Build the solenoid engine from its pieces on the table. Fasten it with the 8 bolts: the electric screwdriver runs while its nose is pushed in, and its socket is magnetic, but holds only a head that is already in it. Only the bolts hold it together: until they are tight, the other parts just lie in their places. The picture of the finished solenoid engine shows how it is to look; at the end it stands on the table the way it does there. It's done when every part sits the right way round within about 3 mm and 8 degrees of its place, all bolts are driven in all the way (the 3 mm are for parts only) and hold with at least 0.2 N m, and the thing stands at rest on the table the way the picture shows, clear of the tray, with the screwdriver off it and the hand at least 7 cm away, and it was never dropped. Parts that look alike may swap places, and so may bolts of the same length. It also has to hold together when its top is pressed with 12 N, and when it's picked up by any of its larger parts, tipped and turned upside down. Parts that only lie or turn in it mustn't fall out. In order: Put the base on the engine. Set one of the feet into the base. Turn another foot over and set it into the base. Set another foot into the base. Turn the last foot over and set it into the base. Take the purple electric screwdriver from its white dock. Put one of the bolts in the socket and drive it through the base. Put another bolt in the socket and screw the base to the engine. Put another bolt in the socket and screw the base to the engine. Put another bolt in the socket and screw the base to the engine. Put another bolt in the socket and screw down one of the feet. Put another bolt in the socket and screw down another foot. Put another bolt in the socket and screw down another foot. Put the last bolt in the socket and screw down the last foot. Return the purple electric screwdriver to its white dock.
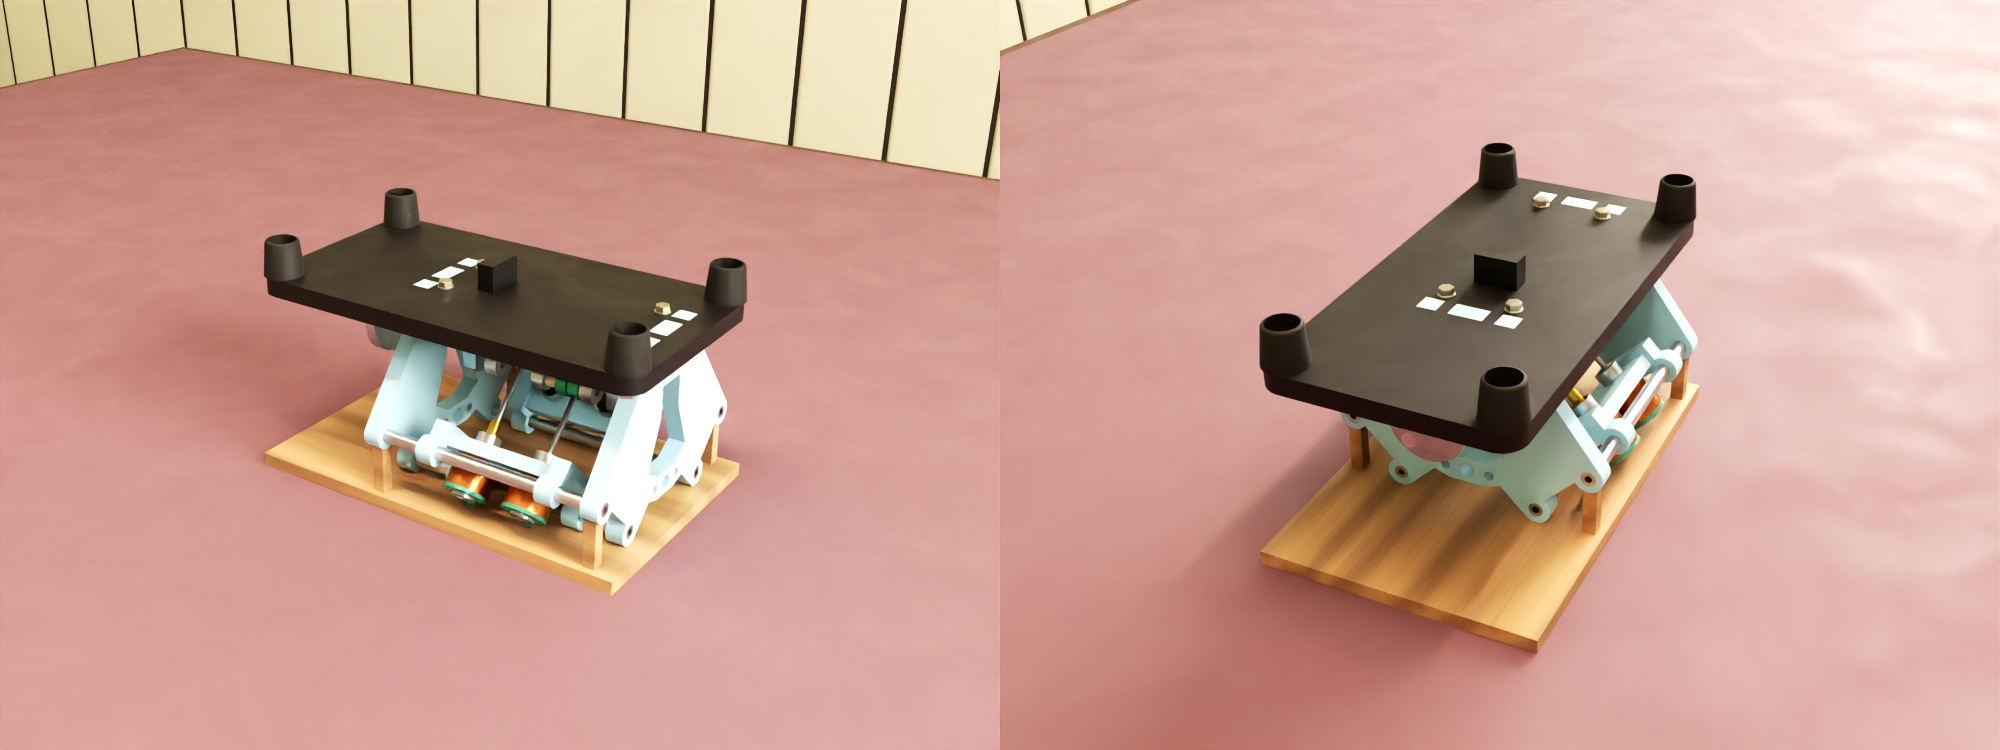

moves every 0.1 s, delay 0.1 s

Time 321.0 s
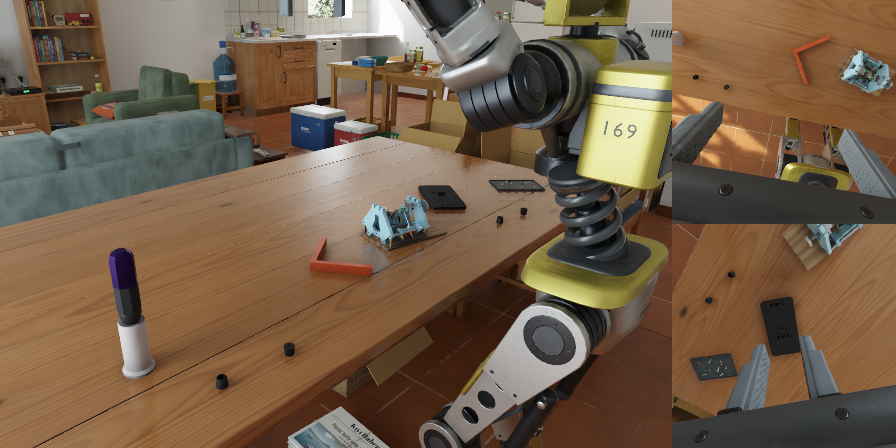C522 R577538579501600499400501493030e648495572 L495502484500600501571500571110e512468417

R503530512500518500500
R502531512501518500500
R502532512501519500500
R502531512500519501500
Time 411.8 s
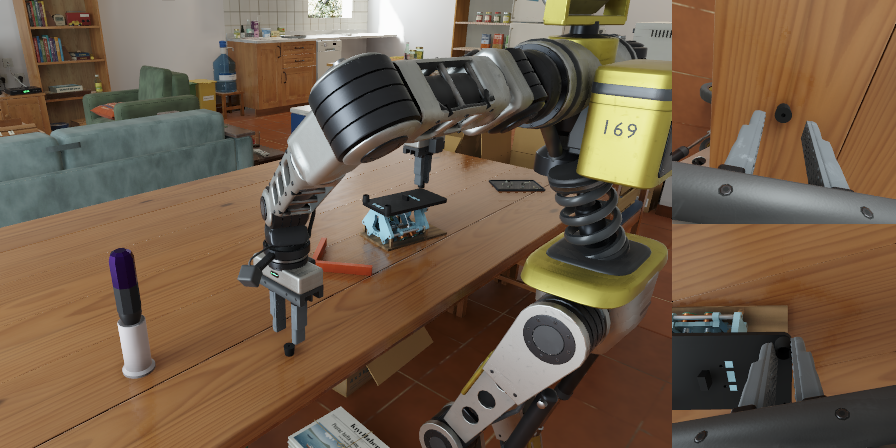C522 R560602564499600501571500571015e629529578 L487620422499600500430499571036e511521370

L500504500
hold
hold
hold
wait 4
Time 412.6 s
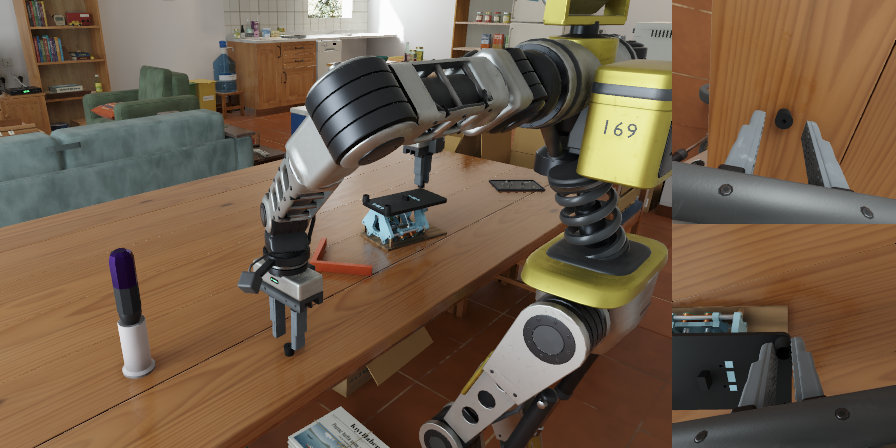C522 R560602564499600501571500571015e629529578 L487622421499600500430499571036e510522370

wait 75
L500501500
R500501500 L500504500
R500502499 L501508500
R500503499 L501509500
R500504500 L500509500500500500476
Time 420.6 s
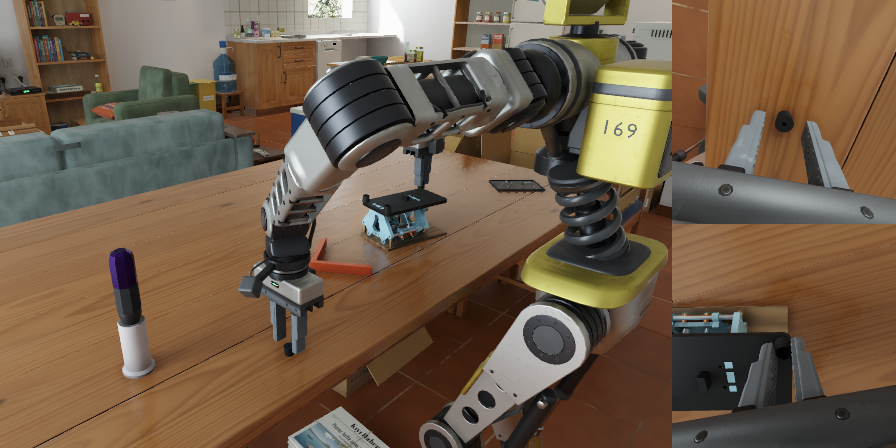C522 R560602564499600501571500571015e628530578 L487624421499600500430499571036e509522371

R500503500499500500500
R500502500499500500515 L501502500
hold
hold
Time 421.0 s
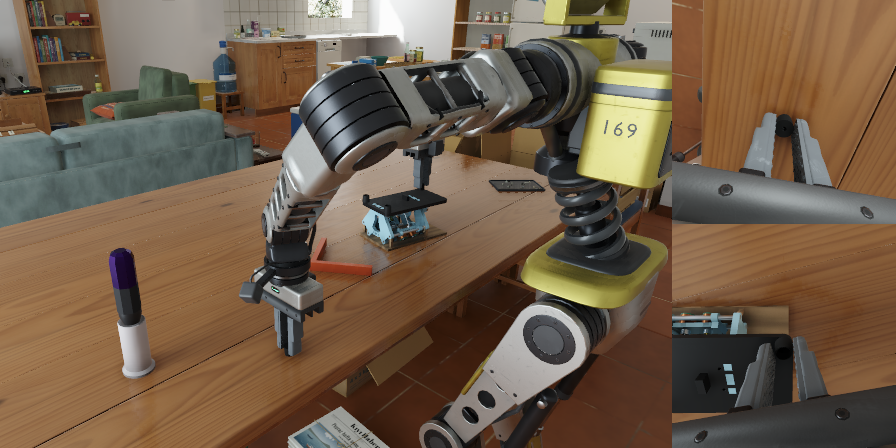C522 R560603564499600500571501571030e628530578 L487626422499600500430499571017e508523372

L500500500500500500495
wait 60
R500498500 L500498500
R500494500 L500495500
R499488499 L501489502501500500500
R498483498498500502500 L503482505502500499500
